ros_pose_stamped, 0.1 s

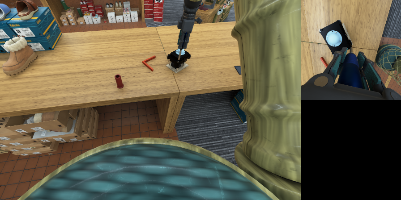R 875 -154 235, 1 2 -100, -100 -3 -1, 31. Base. Camera 124 4 656, 59 3 -81, 6 -100 0
pose: {position: {x: 0.8754, y: -0.1539, z: 0.2347}, orientation: {x: -0.716, y: 0.698, z: 0.003, w: 0.010}}
gripper: {position: 0.0313}
base: {forward: 0.0000, left: 0.0000, turn_left: 0.000}

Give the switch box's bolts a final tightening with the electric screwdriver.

pose: {position: {x: 0.8736, y: -0.1532, z: 0.2294}, orientation: {x: -0.675, y: 0.737, z: -0.001, w: 0.014}}
gripper: {position: 0.0000}
base: {forward: -0.0002, left: 0.0000, turn_left: 0.000}
